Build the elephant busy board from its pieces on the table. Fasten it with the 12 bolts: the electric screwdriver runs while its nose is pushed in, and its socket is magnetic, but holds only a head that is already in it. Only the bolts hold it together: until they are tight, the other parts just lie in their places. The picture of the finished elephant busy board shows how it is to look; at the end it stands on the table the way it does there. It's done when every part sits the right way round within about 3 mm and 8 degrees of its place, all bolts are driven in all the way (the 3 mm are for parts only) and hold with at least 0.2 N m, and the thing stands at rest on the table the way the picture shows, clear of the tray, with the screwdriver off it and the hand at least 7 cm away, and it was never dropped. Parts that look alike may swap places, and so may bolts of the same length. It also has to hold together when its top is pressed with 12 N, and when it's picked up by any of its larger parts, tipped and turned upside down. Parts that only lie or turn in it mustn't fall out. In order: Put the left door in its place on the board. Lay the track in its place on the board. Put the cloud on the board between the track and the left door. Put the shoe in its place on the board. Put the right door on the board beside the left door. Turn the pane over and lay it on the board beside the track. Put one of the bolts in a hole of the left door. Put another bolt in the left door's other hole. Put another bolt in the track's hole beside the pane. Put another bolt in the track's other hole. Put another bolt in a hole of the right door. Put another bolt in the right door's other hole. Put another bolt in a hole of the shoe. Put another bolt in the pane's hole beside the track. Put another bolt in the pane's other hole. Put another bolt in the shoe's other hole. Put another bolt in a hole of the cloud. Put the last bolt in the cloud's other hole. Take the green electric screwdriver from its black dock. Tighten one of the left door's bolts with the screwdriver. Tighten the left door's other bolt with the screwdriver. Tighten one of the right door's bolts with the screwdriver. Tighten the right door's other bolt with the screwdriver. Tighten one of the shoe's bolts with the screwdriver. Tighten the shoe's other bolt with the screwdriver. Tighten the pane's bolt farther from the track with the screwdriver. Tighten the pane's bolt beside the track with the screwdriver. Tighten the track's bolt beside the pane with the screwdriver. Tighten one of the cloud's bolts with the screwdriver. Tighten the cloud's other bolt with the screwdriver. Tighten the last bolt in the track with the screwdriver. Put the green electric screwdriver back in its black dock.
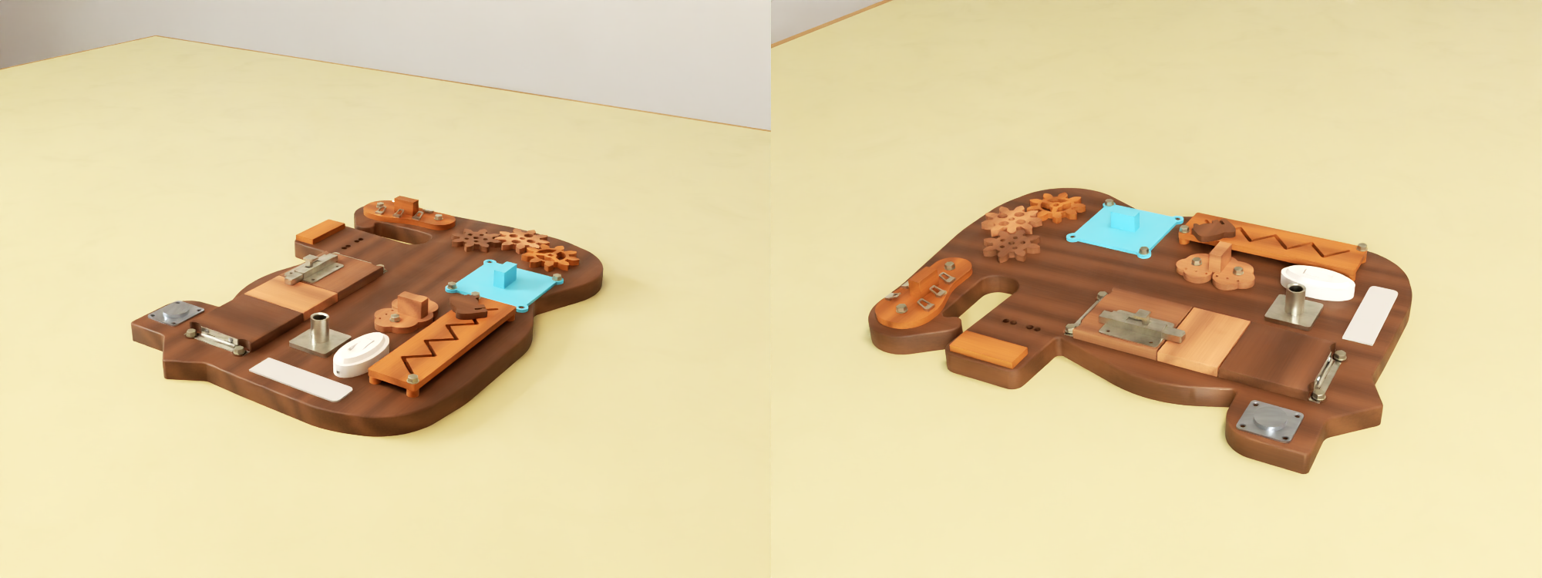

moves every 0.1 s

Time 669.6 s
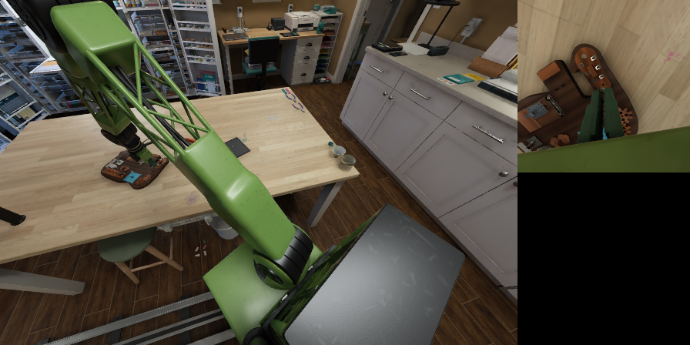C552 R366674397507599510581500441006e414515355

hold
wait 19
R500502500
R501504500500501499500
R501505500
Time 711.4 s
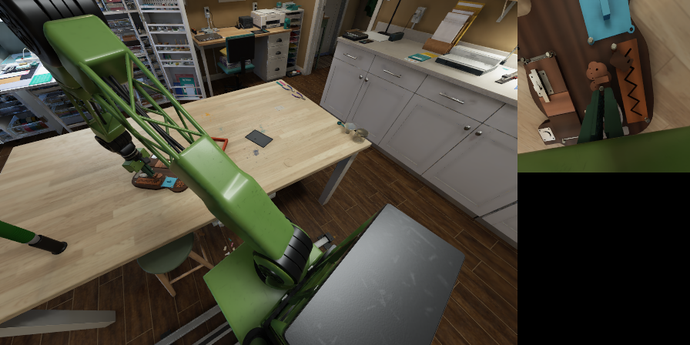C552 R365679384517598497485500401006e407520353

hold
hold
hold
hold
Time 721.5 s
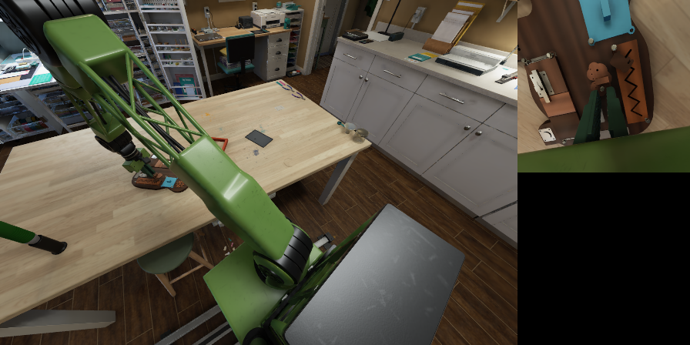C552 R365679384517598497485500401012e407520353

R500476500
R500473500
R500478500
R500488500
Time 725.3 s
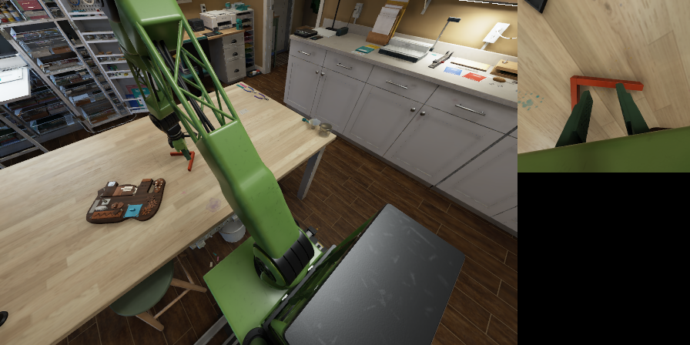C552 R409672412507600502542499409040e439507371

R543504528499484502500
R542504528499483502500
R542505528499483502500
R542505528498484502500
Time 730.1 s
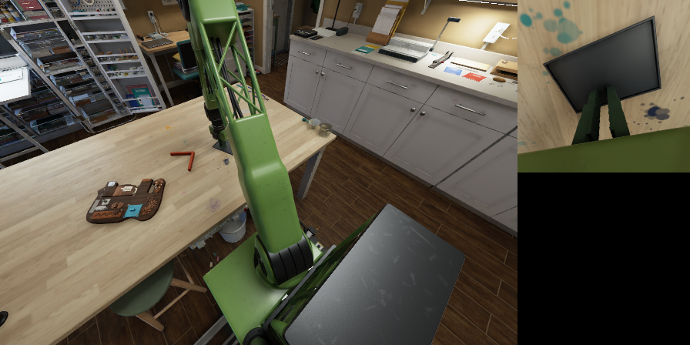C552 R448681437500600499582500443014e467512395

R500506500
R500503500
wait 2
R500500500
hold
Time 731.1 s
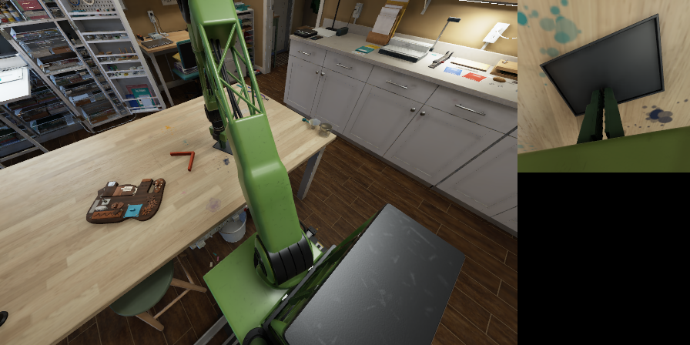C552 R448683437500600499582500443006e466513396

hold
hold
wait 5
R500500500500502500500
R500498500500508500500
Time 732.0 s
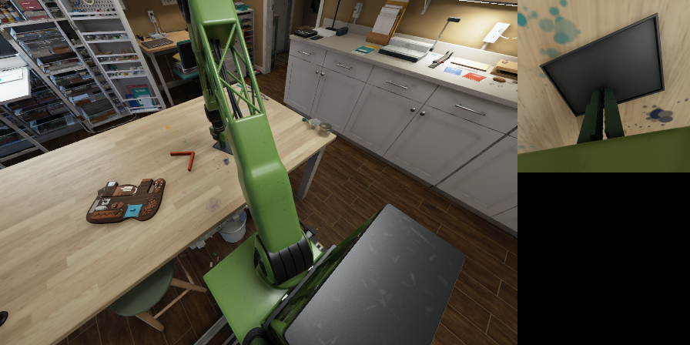C552 R448683437500600499580500441006e466513396

R500496500500515500500
R501496500500522500500
R501499500500528500500
R500500500500531500500
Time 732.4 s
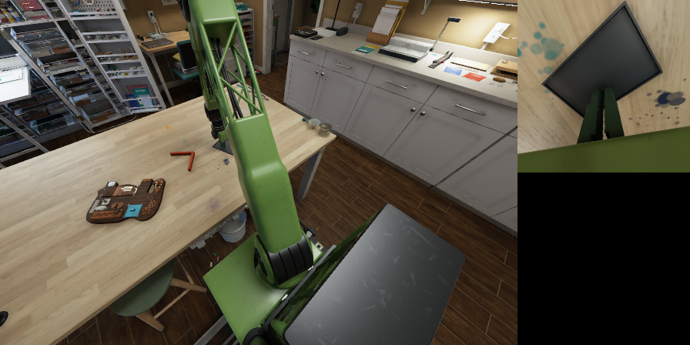C552 R448681437499600500555500416006e467512395

R500500499500531500500
R500500499500531500500
R500500500500531500500
R500500500500531500500
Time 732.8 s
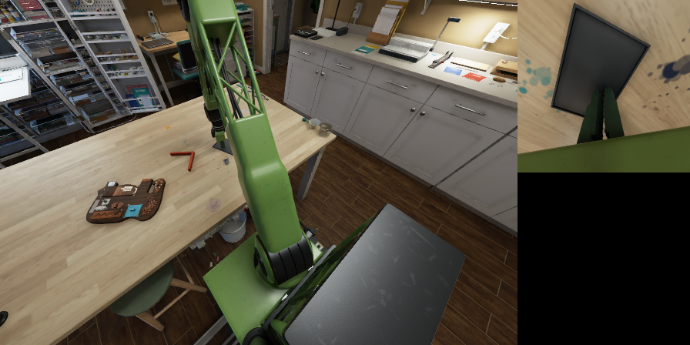C552 R447681437499600500512500401006e467512395

R501500500500530500500
R501500500500528500500
R500500500500526500500
R500502500500519500500
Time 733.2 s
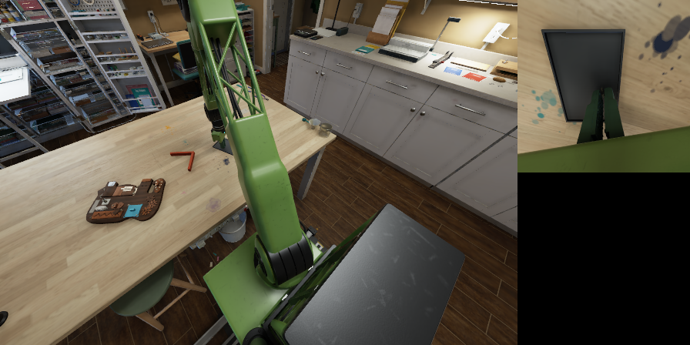C552 R447681437499600500472500404006e467512395

R500504500500511500500
R500504500
R500501500500501500500
hold
hold
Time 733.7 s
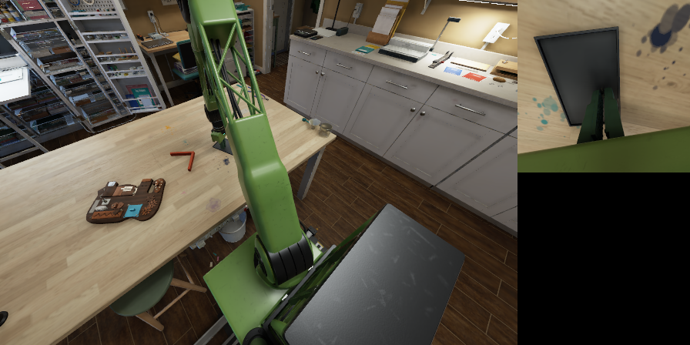C552 R447682437499600500466500406006e466513395

R500500500500500500514
R500500500500500500508
hold
hold
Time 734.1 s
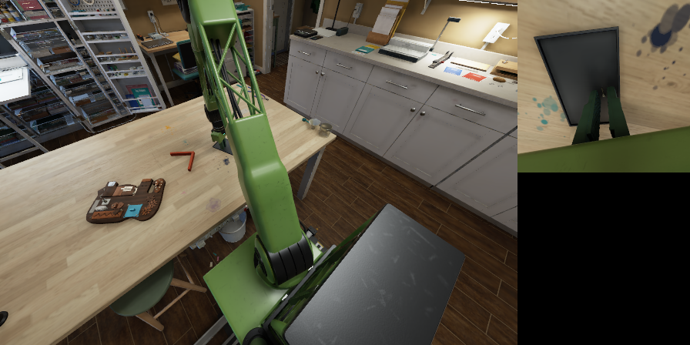C552 R447682437499600500466500406014e466513396

hold
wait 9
R500494500500499500500
R500485500500496500500
R500484500500488500500
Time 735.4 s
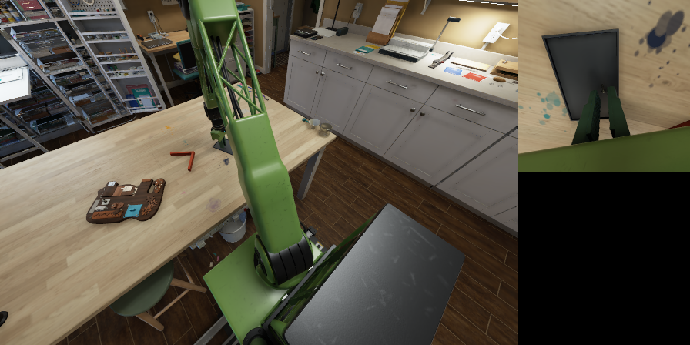C552 R447678437499600500470500405014e467511394

R500492500500478500526
R500498500500471500500
R500499500500469500500
R500500500499469500500
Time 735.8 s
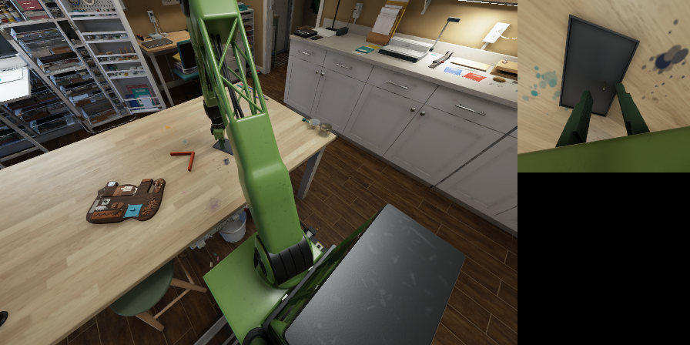C552 R448677437499600500512500401040e468509392

R500500500499470500500
R500500500500470500500
R500499500500469500500
R500500500500469500500
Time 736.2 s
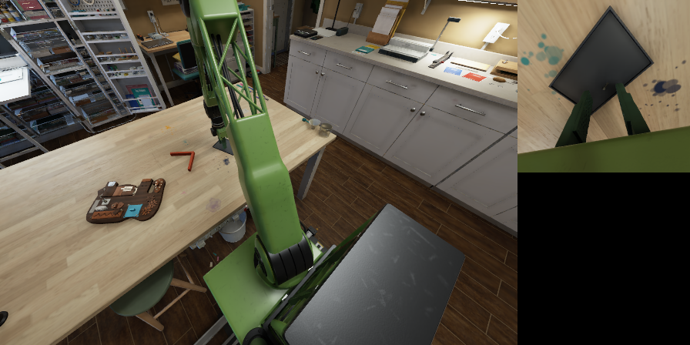C552 R448677437500600499554499416040e468510392

R500500500500470500500
R500499500500470500500
R500499500500469500500
R500499499498471501500
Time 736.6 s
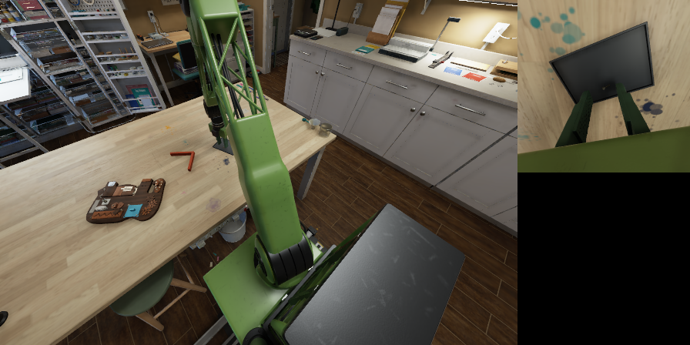C552 R449677437500600499586499449040e468509392

R500500499495473502500
R500500499492474503500
R500500498488475503500
R500499498484475503500
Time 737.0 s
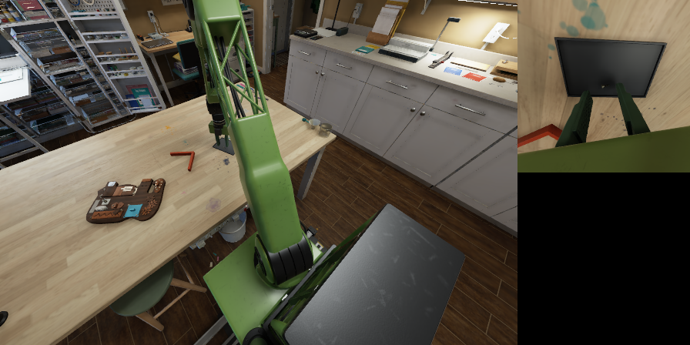C552 R449677437499599484599498484040e470511395

R501499498482475502500
R501499498481476500500
R501499497481476498500
R502500497482476496500
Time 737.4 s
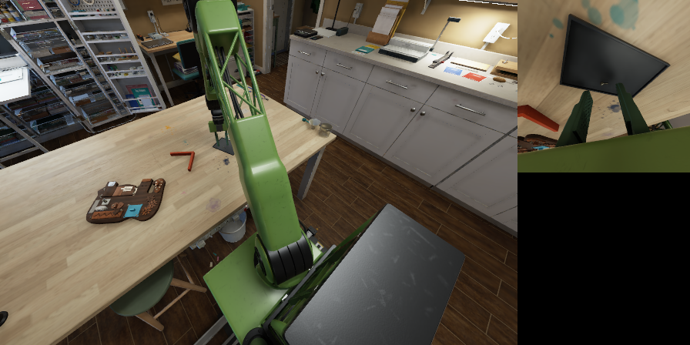C552 R450676436510591459598499521040e467520403

R503499498482475494500
R503499499482475493500
R503499499483476491500
R503498499484476489500
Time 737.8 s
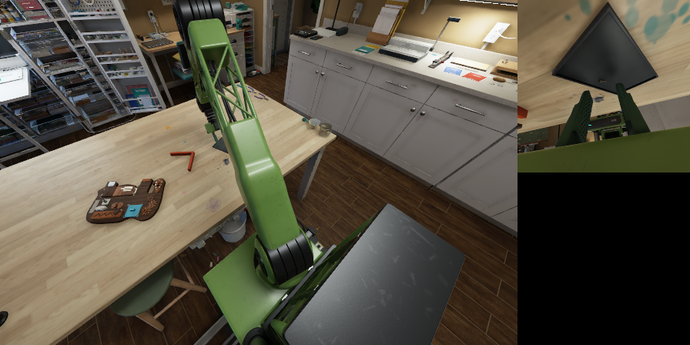C552 R451675437536576446584499555040e458531409

R504498499485475488500
R504498500486475487500
R504498501488475485500
R503498502489476484500
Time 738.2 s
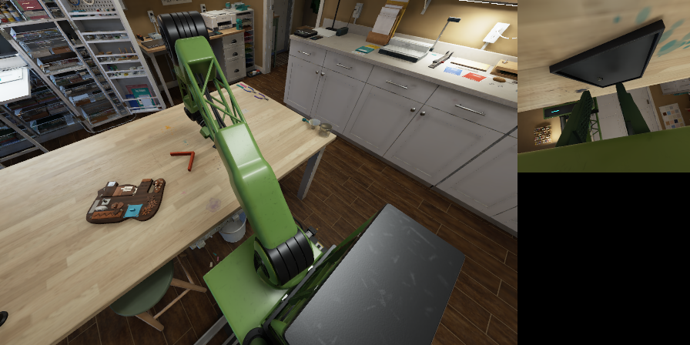C552 R452674437564558450562499578040e444542410

R502498501491477485500
R502498502493480487500
R502498501496485489500
R501499501498490493500
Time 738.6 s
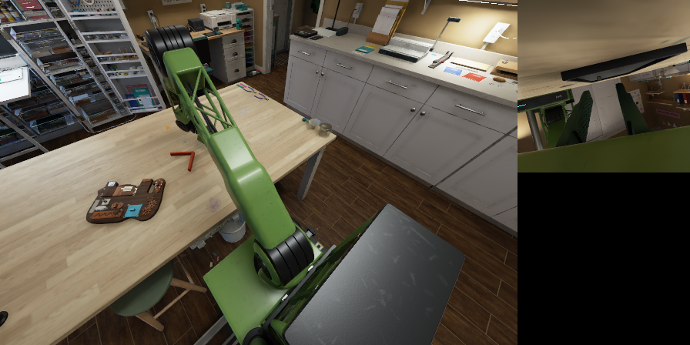C552 R453673438585539465538500593040e432549409

R501499500499495496500
hold
hold
hold
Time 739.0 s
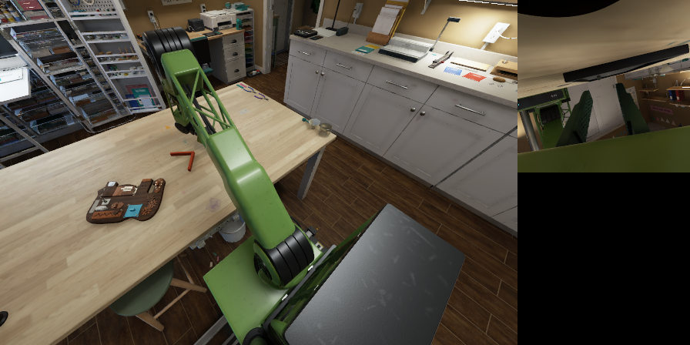C552 R453673438588536469534499594040e431550408

hold
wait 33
R500501500500500500472
R501504500
R501507499500500501500
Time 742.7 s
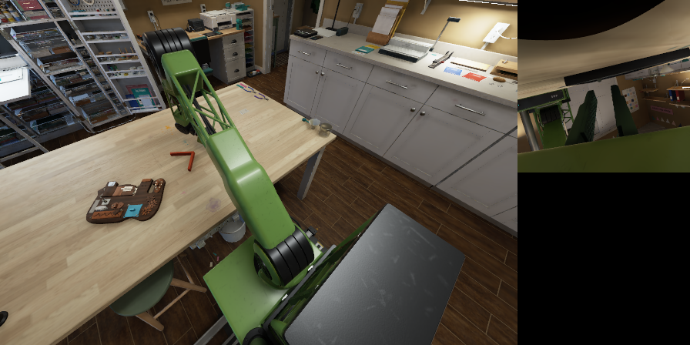C552 R453674438588536469534499594018e430551408

R501508499
R501508499
R500507500
R500504500
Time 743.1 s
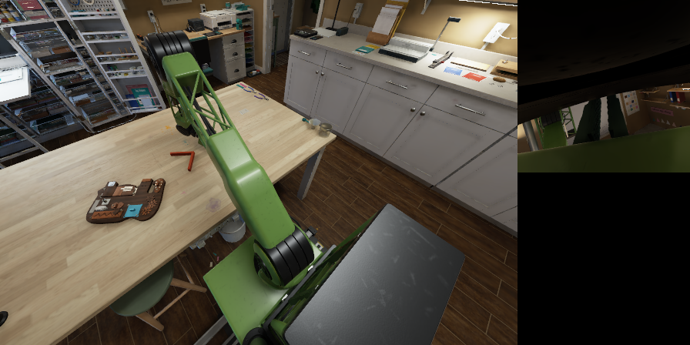C552 R453677438588537469534499594012e430553409

hold
hold
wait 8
R500500500500500500488
hold
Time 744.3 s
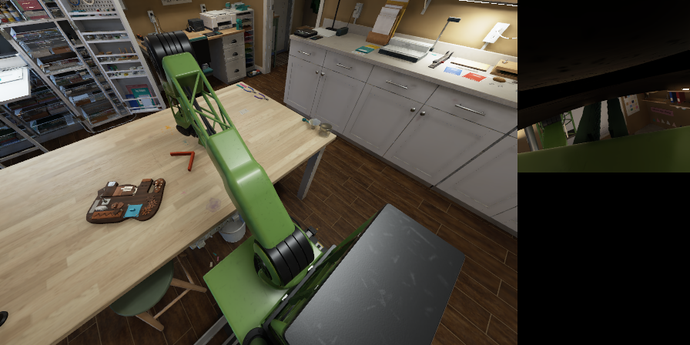C552 R453677438588537469534499594012e430553410

hold
hold
hold
hold
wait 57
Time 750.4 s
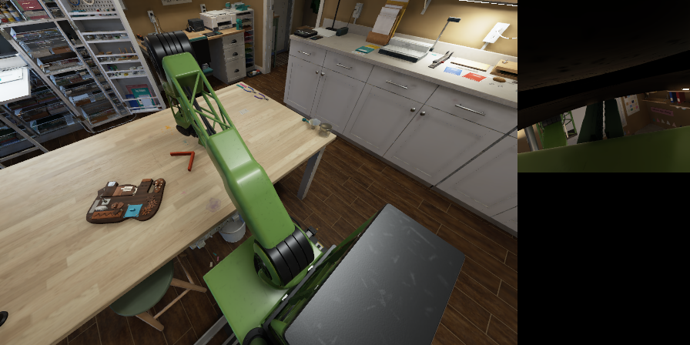C552 R453677438588537469534499594006e430553410

R499497500
R499485500
R496475498501499501500
R486475491502496506500
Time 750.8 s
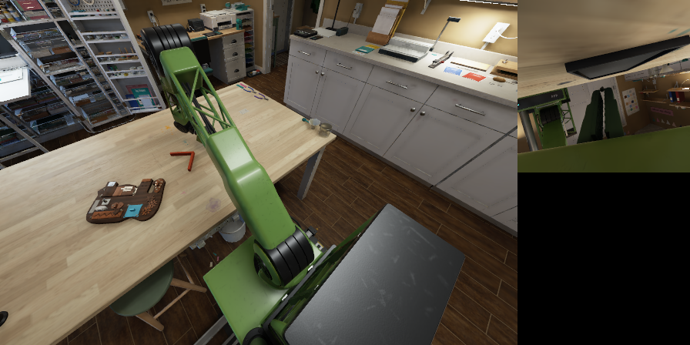C552 R452670437587539470533499594006e431548407

R474483484503492510500
R464491478504489514500
R458498476504488517500
R455500474503488518500
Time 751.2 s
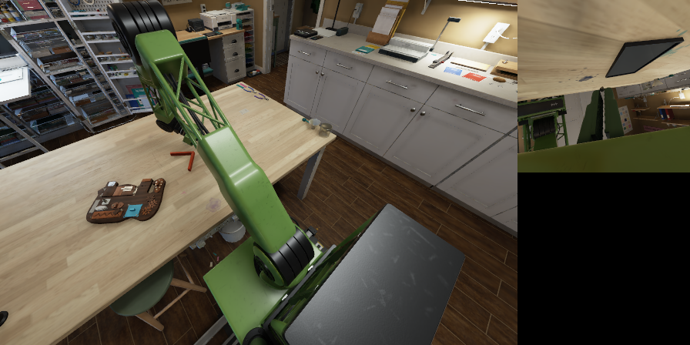C552 R436667428581558487517499599006e426534391

R455501474503487518500
R455501474502487519500
R455500474500487519500
R456499474499487519500
